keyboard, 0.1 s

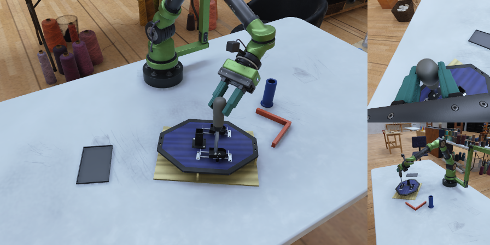R 89 526 622, -53 57 -62, -76 1 66, 34. Camera 768, -1 68 73, 100 1 0

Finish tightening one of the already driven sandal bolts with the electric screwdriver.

> f2 s1 x34
